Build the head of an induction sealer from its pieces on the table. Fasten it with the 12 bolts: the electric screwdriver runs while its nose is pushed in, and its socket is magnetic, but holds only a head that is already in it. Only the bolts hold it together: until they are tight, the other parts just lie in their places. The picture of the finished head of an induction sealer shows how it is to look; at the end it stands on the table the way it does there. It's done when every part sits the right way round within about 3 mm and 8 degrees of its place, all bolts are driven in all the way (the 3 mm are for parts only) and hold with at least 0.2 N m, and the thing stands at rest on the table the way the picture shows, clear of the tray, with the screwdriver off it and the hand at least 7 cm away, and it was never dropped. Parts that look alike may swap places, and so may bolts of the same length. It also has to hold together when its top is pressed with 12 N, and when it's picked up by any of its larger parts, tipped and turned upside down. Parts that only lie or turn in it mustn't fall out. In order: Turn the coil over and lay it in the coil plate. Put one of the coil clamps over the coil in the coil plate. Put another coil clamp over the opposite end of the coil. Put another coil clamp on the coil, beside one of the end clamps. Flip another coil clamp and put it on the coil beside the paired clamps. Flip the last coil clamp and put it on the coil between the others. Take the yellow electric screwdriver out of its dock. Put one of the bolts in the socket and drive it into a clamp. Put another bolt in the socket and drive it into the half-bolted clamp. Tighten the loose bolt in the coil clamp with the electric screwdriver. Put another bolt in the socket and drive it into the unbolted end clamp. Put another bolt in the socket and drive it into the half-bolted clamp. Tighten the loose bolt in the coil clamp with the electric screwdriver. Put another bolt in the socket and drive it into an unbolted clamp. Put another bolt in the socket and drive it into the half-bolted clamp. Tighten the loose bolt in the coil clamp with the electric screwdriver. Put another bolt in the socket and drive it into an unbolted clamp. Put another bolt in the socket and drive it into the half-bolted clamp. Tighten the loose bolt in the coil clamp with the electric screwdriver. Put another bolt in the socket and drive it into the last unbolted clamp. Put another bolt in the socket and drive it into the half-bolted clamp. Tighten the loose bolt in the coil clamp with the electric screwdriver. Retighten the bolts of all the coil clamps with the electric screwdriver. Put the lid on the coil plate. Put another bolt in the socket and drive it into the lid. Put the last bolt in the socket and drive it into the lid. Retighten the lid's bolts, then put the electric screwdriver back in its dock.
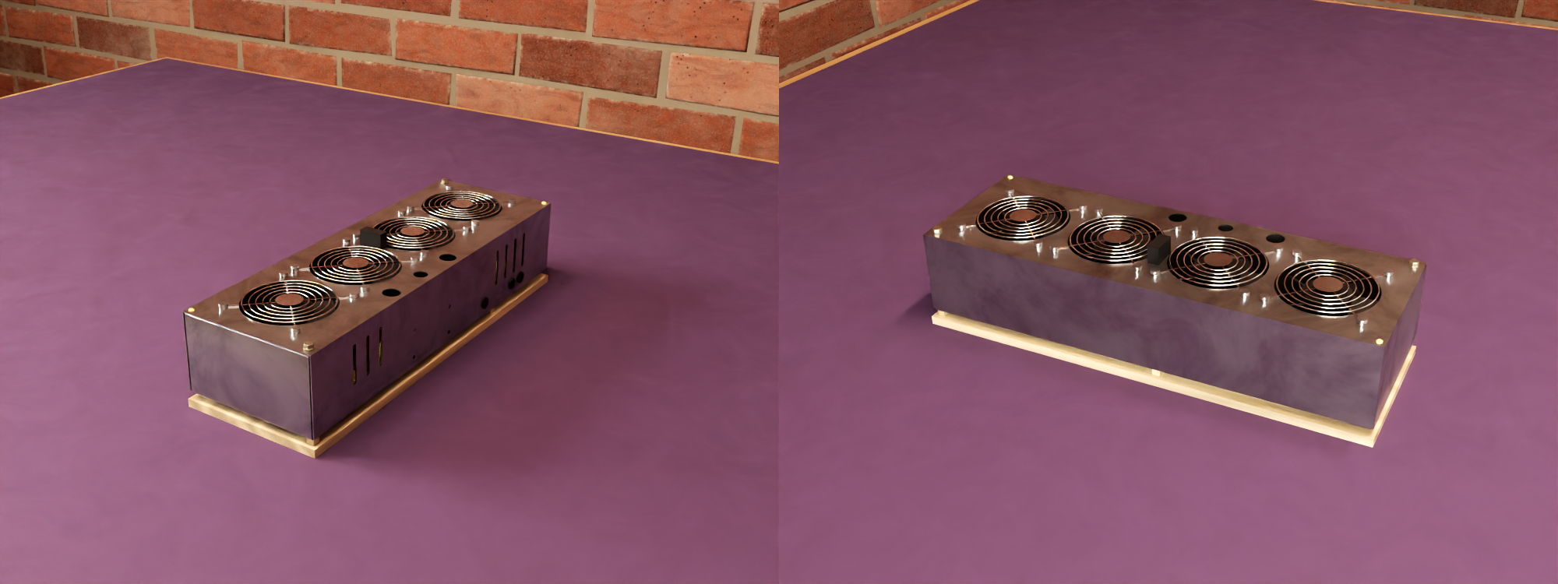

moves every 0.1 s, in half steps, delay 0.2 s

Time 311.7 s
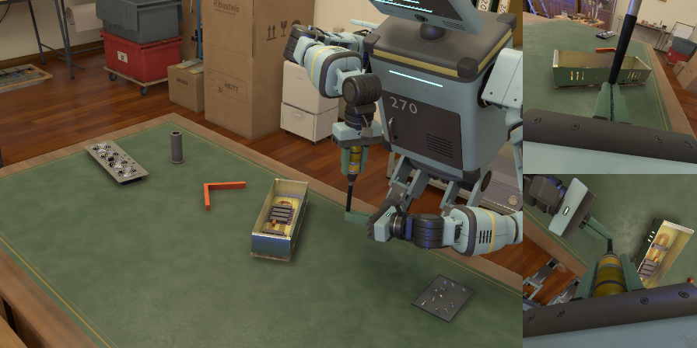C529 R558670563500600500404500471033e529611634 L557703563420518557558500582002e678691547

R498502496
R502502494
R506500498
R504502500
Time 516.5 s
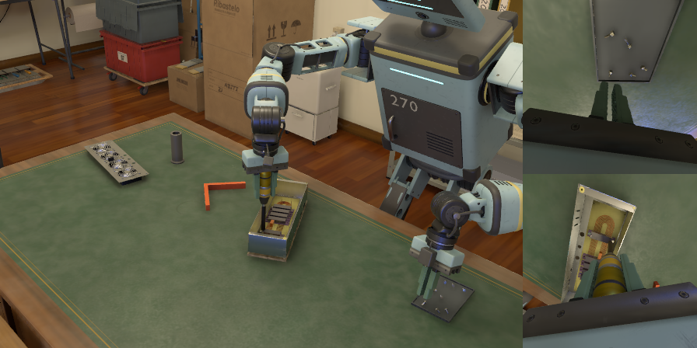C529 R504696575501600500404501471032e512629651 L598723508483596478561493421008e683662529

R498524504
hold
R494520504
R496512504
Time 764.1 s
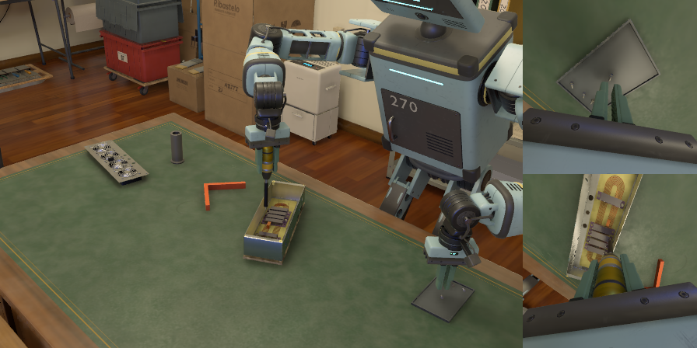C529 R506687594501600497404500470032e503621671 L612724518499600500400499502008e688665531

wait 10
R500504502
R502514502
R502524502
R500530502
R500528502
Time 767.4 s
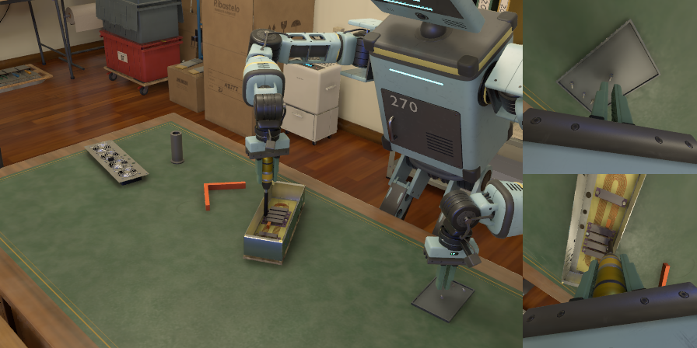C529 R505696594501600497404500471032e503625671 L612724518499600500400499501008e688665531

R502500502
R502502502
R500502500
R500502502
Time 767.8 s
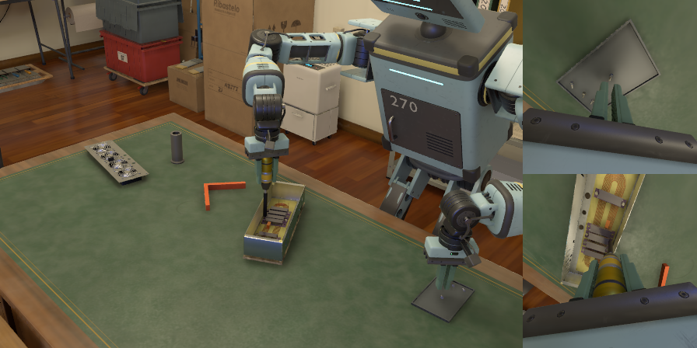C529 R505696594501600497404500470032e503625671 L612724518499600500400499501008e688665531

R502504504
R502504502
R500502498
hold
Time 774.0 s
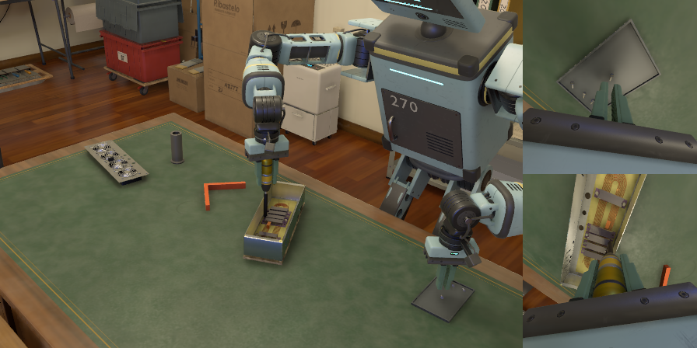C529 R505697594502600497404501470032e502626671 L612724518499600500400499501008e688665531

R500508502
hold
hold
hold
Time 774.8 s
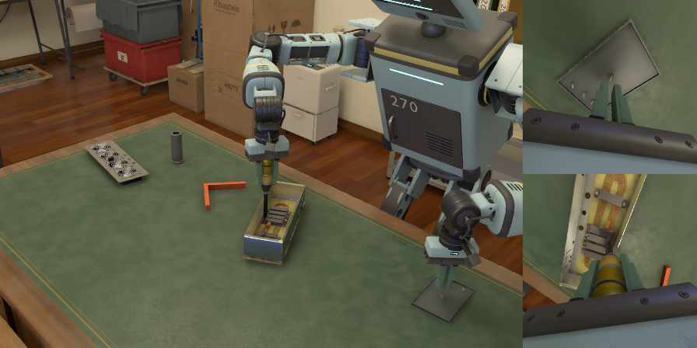C529 R506697594502600497404500470032e502626671 L612724518499600500400499501008e688665531

hold
hold
hold
hold
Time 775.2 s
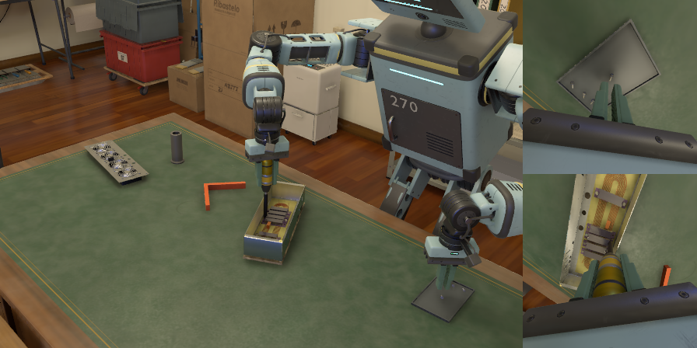C529 R506698594501600497405500470032e502626671 L612724518499600500400499501008e688665531

hold
hold
hold
hold
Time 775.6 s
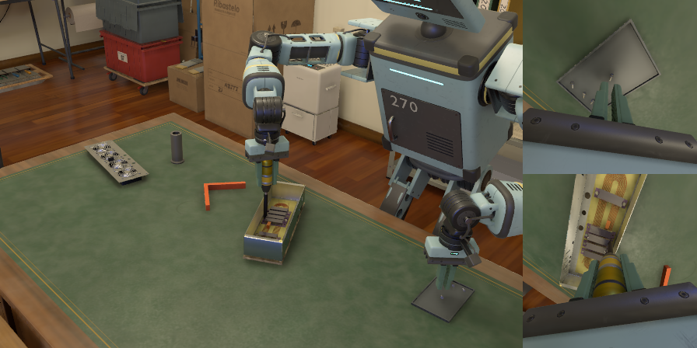C529 R506698594501600497405500470032e502626671 L612724518499600500400499501008e688665531

hold
hold
hold
hold
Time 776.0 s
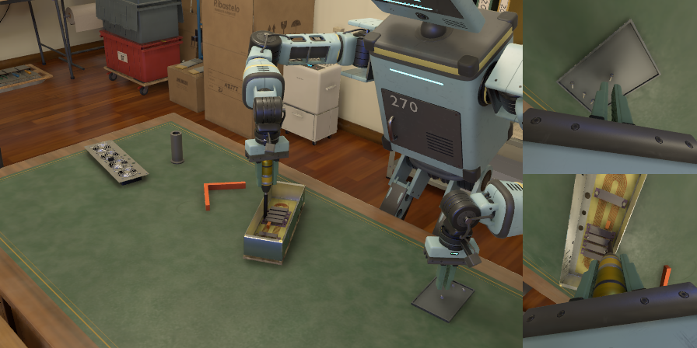C529 R506698594501600497405500470032e502626671 L612724518499600500400499501008e688665531

hold
hold
R498506500
R498500500
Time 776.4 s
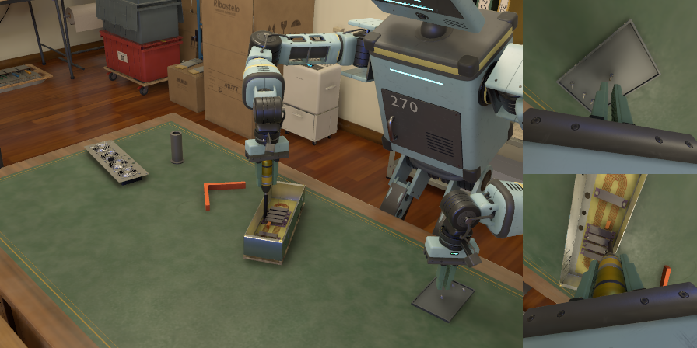C529 R506698594501600497405500470032e502626671 L612724518499600500400499501008e688665531

R500498500
R500500500
R500504500
R500510500
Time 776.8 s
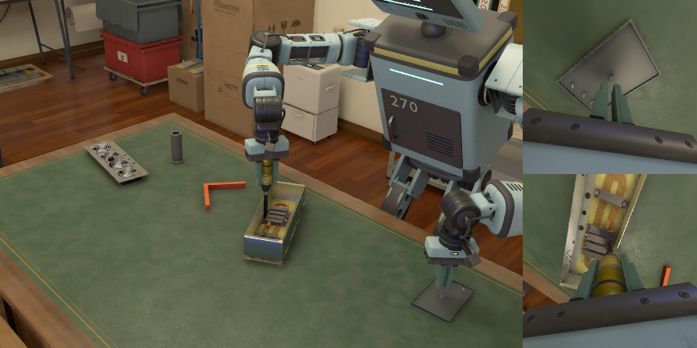C529 R506697594501600497405500470032e502626671 L612724518499600500400499501008e688665531

R500514500
hold
hold
hold
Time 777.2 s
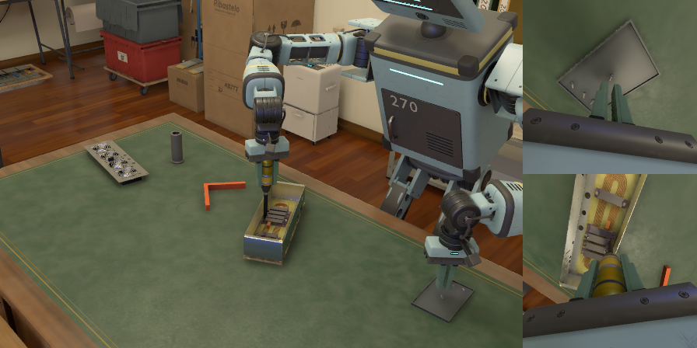C529 R506698594501600497405500470032e503626671 L612724518499600500400499501008e688665531

R500506500
R498498500
R498496500
hold
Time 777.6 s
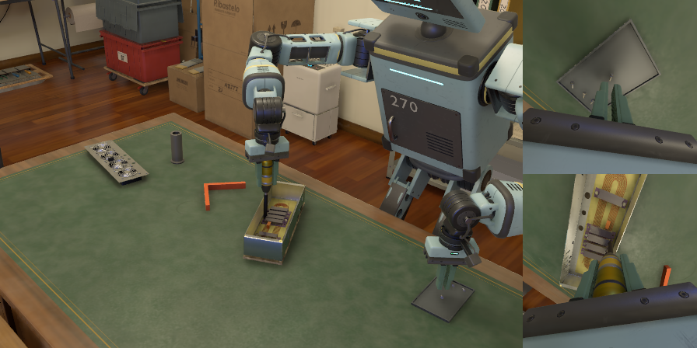C529 R506698594501600497405500470032e503626671 L612724518499600500400499501008e688665531

R500500500
hold
hold
hold
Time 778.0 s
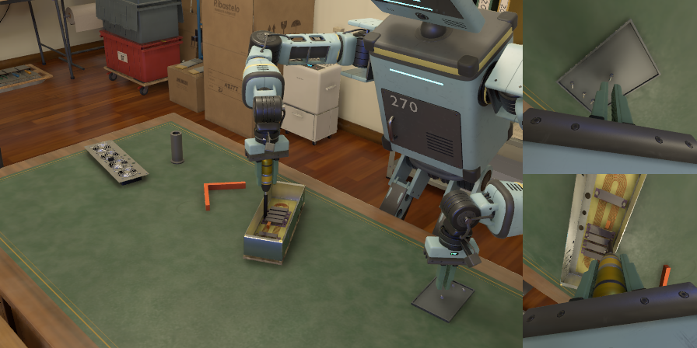C529 R506697594501600497405500470032e502626671 L612724518499600500400499501008e688665531

hold
hold
hold
hold
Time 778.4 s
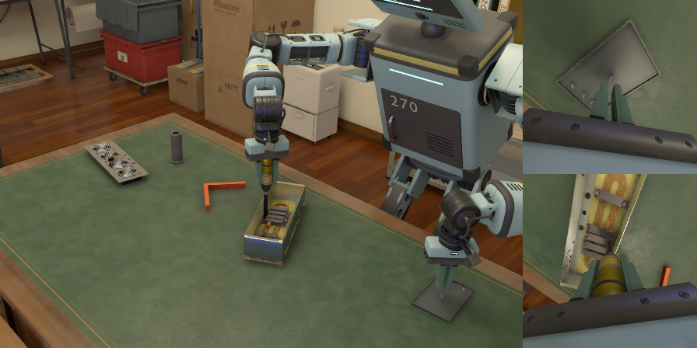C529 R506697594501600497405500470032e502626671 L612724518499600500400499501008e688665531

hold
L500500500
R500500500500498500500
R500500500500494500500
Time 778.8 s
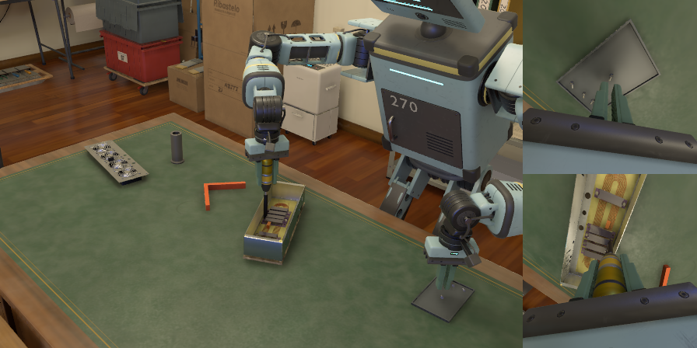C529 R506697594501600497405500470032e502626671 L612724518499600500400499501008e688665531

R500498500500494500500
hold
R500494500
R500488500
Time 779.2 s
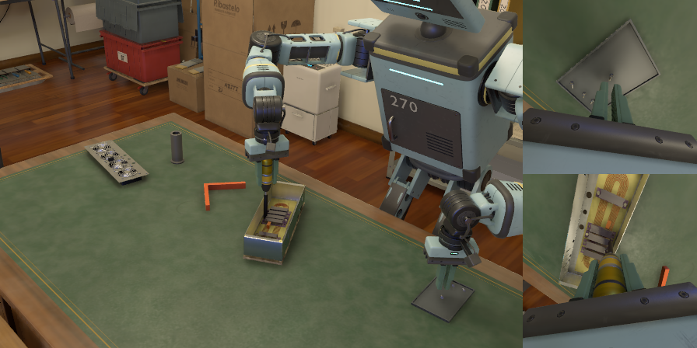C529 R506697594502600497405501467032e502626671 L612724518499600500400499501008e688665531

R500486500
hold
hold
hold
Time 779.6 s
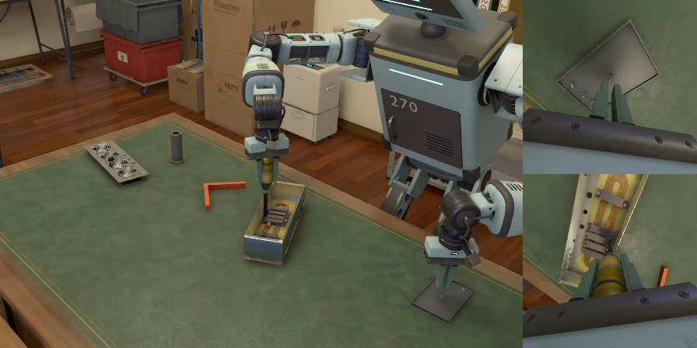C529 R505695594501600497405500467032e502625671 L612724518499600500400499501008e688665531

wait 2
R502496500
R500484500500504500500
R506474498500506500500
R533476493
R559486489
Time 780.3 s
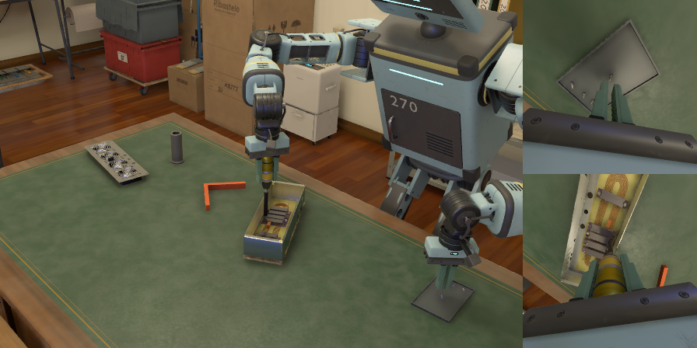C529 R506693594501600497405500469032e502624671 L612724518499600500400499501008e688665531

R571496484e510488473
R563504485
R537514491
R510516497
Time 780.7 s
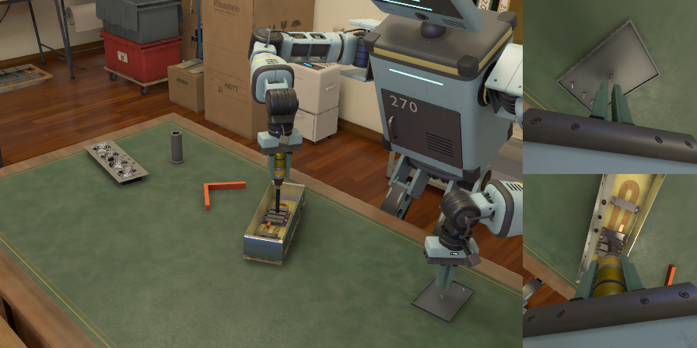C529 R518692591501600497405500470032e504622666 L612724518499600500400499501008e688666531

R500520500
R500516500
R500510500
R498504502
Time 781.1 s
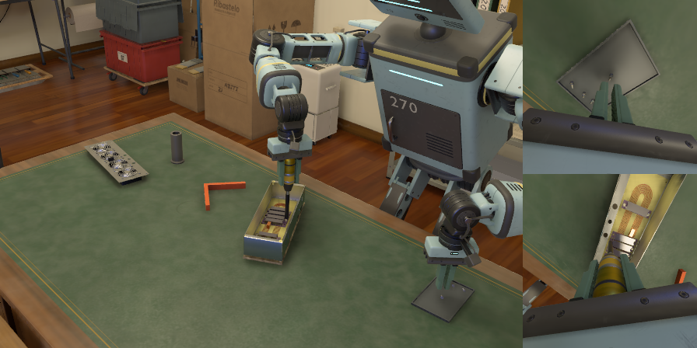C529 R521695590502600497405501470032e504624665 L612724518499600500400499501008e688666531

R498504504
R498504504
R496504502
R496504500
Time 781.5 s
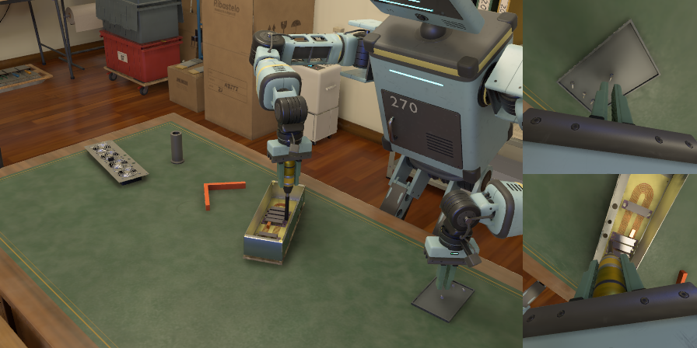C529 R520696590502600497405500470032e504625666 L612724518499600500400499501008e688666531

R498502498
R498502498
R500508500
R498512502
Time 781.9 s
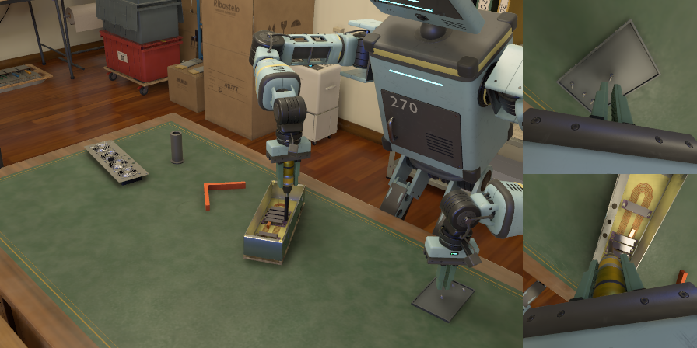C529 R520696590502600497405501470032e504625665 L612724518499600500400499501008e688666531

R498512502
R498512502
hold
R498510500
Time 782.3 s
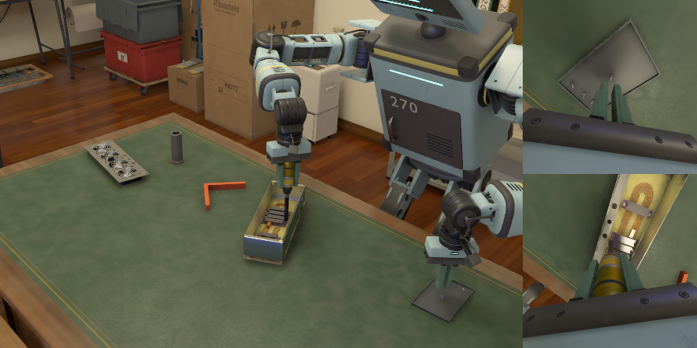C529 R520697590502600497405501470032e504625665 L612724518499600500400499501008e688666531

R498510500
R500510500500502502500
hold
hold
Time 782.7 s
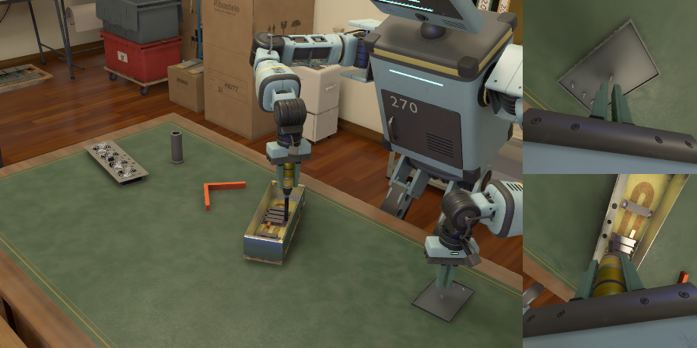C529 R520697590502600497405501470032e504625665 L612724518499600500400499501008e688666531

hold
hold
hold
hold
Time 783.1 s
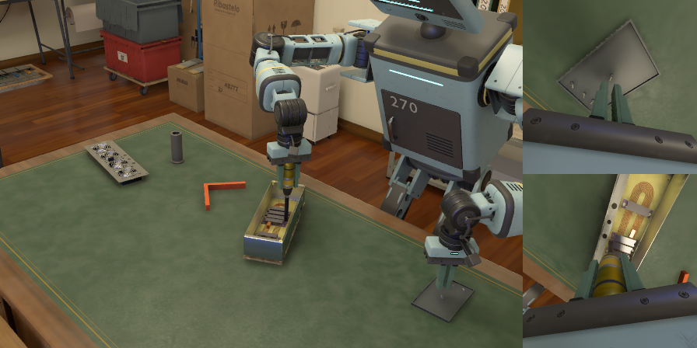C529 R520698590501600497404500471032e504625665 L612724518499600500400499501008e688666531

R498510502
hold
hold
hold
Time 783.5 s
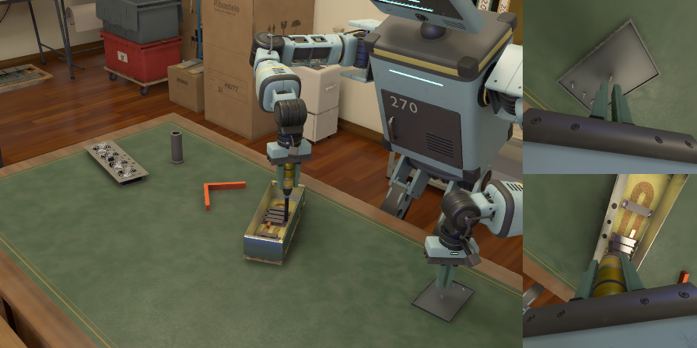C529 R520698590502600497404501470032e504626665 L612724518499600500400499501008e688666531

hold
hold
hold
hold
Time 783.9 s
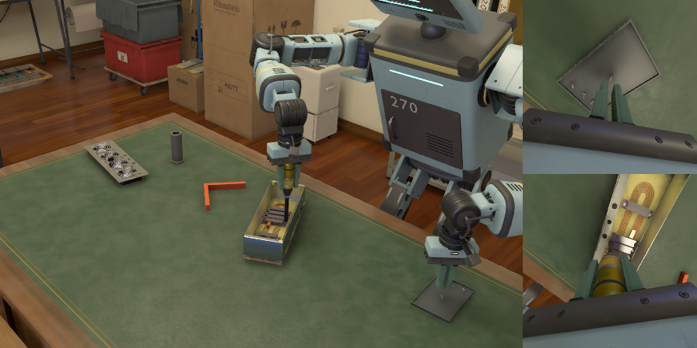C529 R520698590501600497405500470032e504626665 L612724518499600500400499501008e688666531

hold
R498506500
R498502500
R500498500
R500498500
R500502500
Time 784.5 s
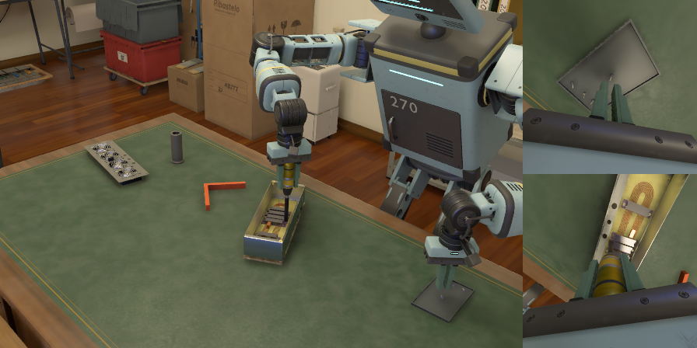C529 R520697590501600497404500470032e504625665 L612724518499600500400499501008e688666531

R498508500
R498512500
R498512500
hold
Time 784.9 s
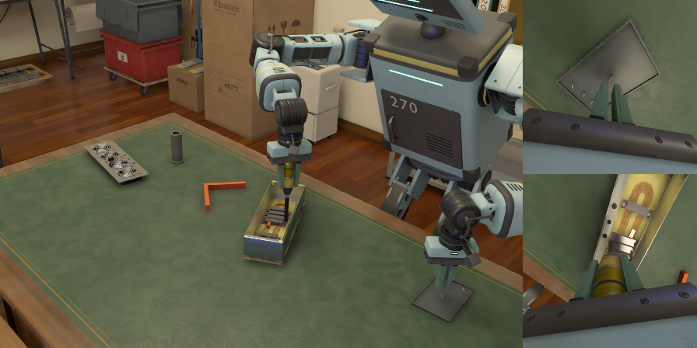C529 R520697590501600497404500470032e504626665 L612724518499600500400499501008e688666531

hold
R498506502
R498500502
R498496502
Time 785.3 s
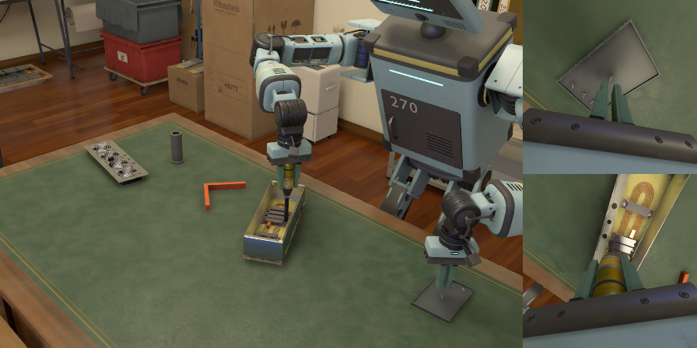C529 R520698590501600497404500470032e504626665 L612724518499600500400499501008e688666531

hold
hold
R500500500
hold
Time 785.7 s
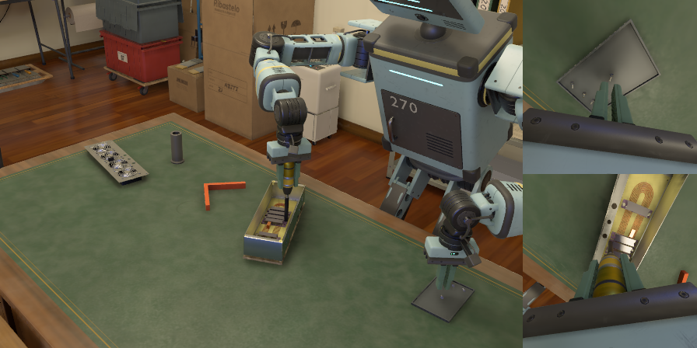C529 R520697590502600497404500470032e504625666 L612724518499600500400499501008e688666531

hold
hold
hold
hold
hold
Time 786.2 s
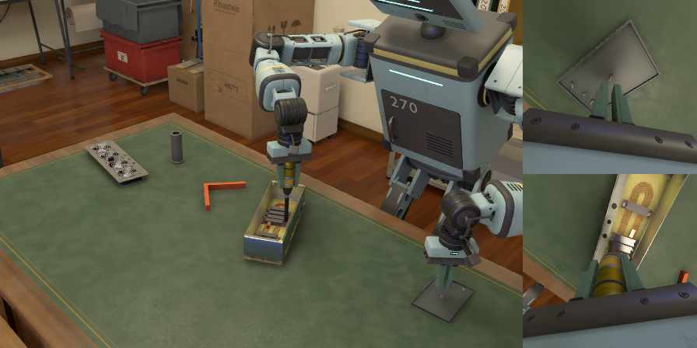C529 R520697590501600497404500470032e504625666 L612724518499600500400499501008e688666531

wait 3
R498500500500498500500
R500500500500496500500
R500500500500494500500
hold
R500496500
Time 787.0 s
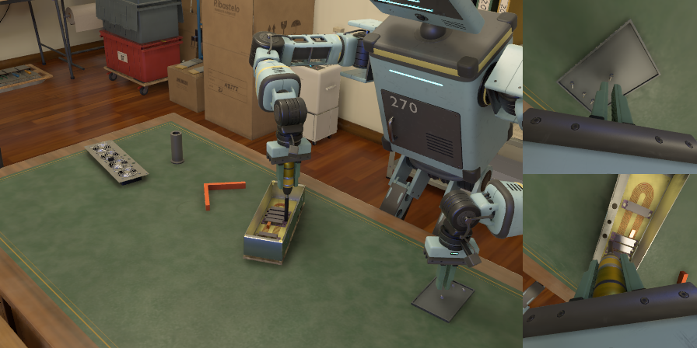C529 R520697590502600497405501469032e504625666 L612724518499600500400499501008e688666531

R502492500
R502488500
hold
R500494500
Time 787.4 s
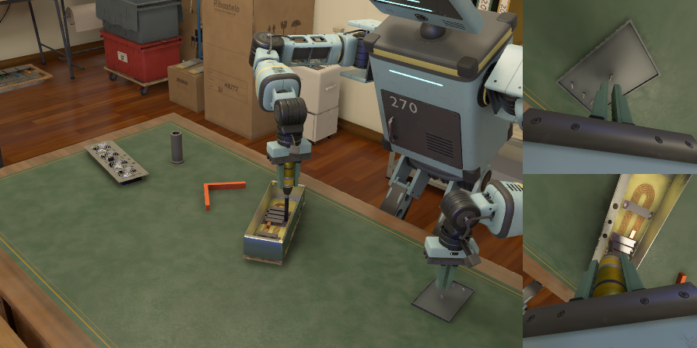C529 R520697590502600497405500467032e504625666 L612724518499600500400499501008e688666531

hold
R500498500
hold
hold
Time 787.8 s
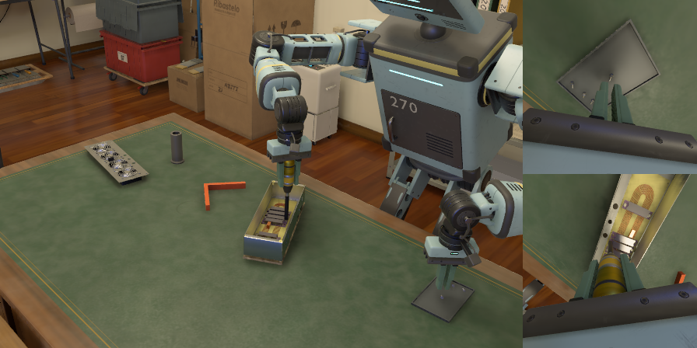C529 R520696590502600497405500467032e504625666 L612724518499600500400499501008e688666531

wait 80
R500494500 L500502500
R500480500500504502500 L502512500500504498500e498496500
R500460500500506502500 L502520500500506498500
R500440500500504500500 L502522498500506500500
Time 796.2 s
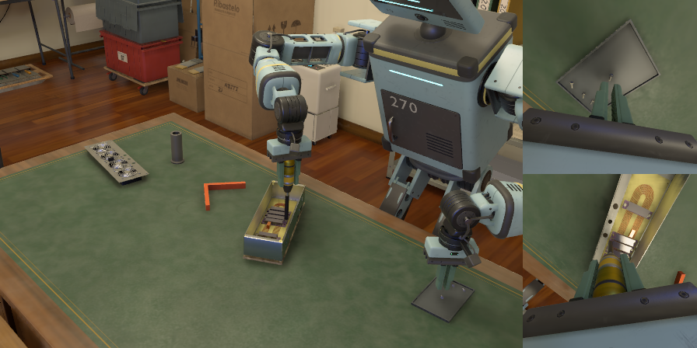C529 R520695590501600497405500468032e504625666 L612725518499600500400499502008e688666531

R500436502 L502522500
R500442502 L500516500500502500500
R500458502 L500510502
R500478500 L500506500
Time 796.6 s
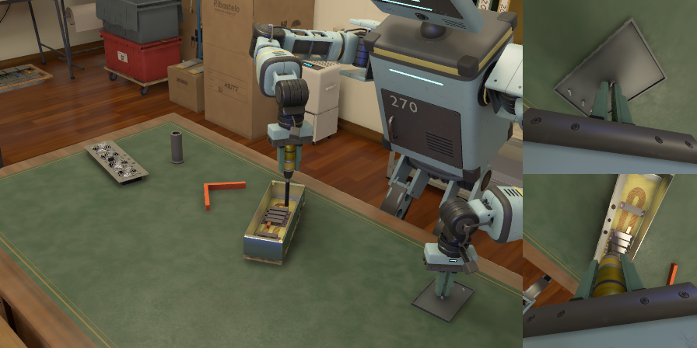C529 R520682591501600497405500470032e505618667 L612729517500600500400500505008e687666532

L500502500
R500498500
L500500500500500500503
L500500500500500500503
L498500500500500500497
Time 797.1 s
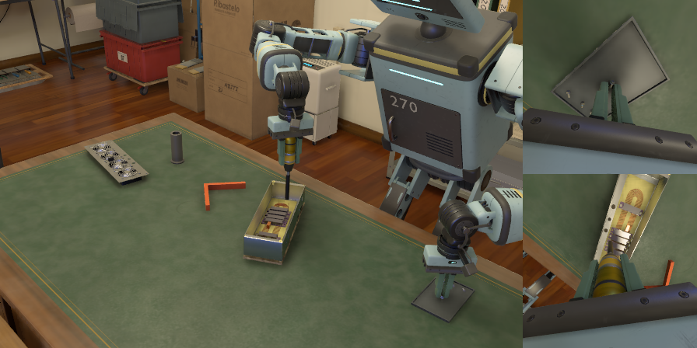C529 R520679591501600497405500470032e505617667 L612730517500600500400500506007e687667532

L498500496
L498500494
L500502494
hold
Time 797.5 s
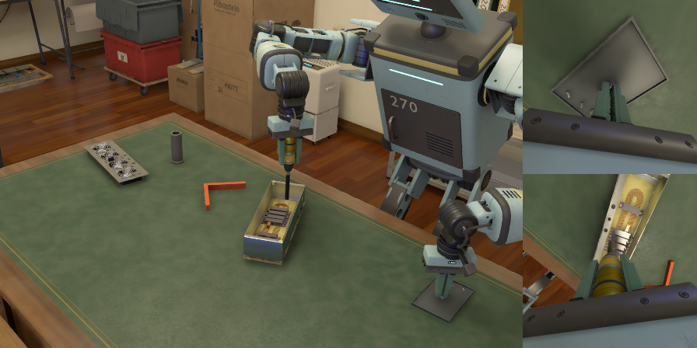C529 R520679591501600497405500470032e505617667 L612730517500600500400500506005e687667532

hold
L500502500500500500495
hold
hold
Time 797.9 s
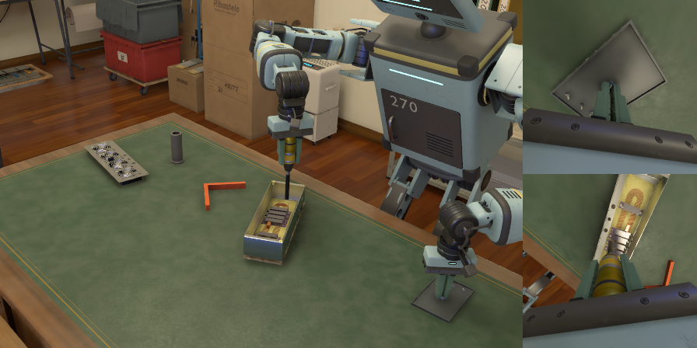C529 R520679591501600497405500470032e505617667 L612730517500600500400500506005e687667532

hold
hold
hold
hold
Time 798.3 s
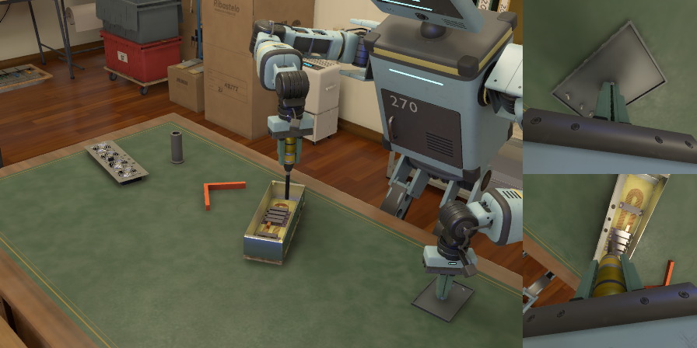C529 R520679591501600497405500470032e505617667 L612730517500600500400500506002e687667532

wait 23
R504496494e504492494 L500490500
R513494489 L500474500
R528488480 L496466504504490502500
R544486471 L491474511508478505500
R559474458 L479478516511462507500
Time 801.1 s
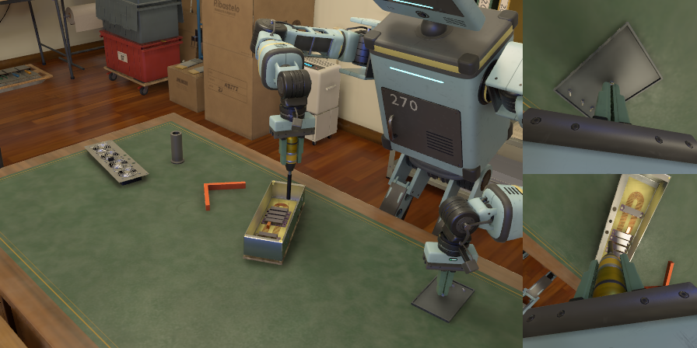C529 R522678589501600497405500470032e506615666 L612727517500600500400500505002e687665532

R572470449 L472488526519446508500
R576468448 L465492531525436508500
R574466448e545476439 L461492533528428506500
R572466449 L459490535530426502500
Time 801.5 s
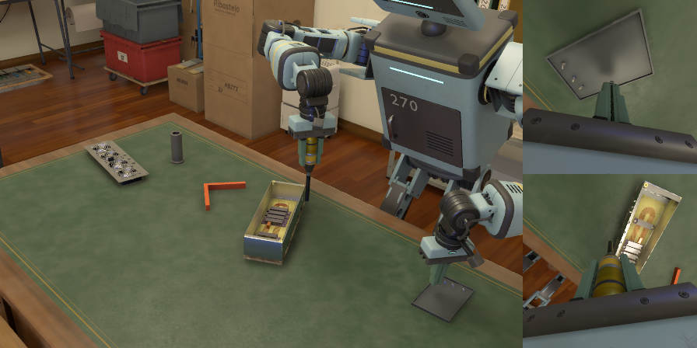C529 R537672578501600497405500470032e513613652 L606722522491599513406496466002e685667532

R572470449 L459488535534426501500e487518507
R564470455 L459482533536426499500
R553482466 L463488535539428495500
R534500479 L463488535541430491500
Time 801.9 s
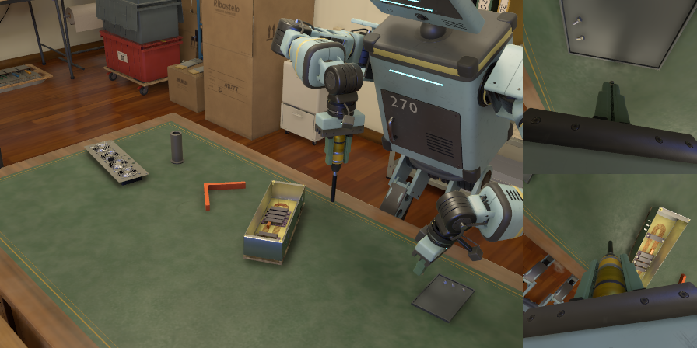C529 R552666567501600497405500470032e524608640 L597720530479594529439511422002e683671534

R519512487 L461486533543432487500
R506514494 L461486533545434485500
L459486535547436484500
L461484535550438480500
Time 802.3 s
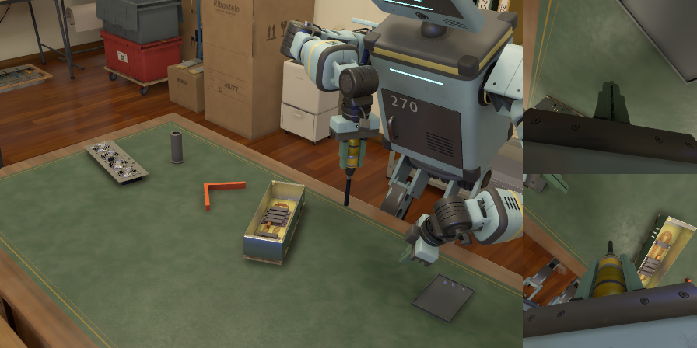C529 R557667563501600497405500470032e527609636 L589717537469584544486542410002e679676536

L463482531552440476500
L463482531554444474500
R500500500 L461484531554446472500e483514509
L461486533554450470500
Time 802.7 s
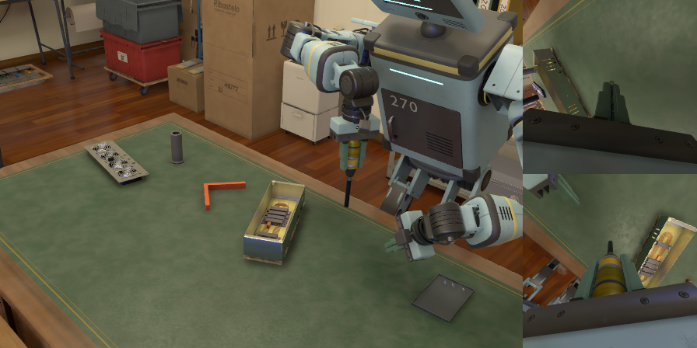C529 R557667563501600497405500470032e527609636 L582713544461573556527568432002e676679538

L461484531557452468500
L461484531559454466500
L463484531561458465500
L463482531563462463500
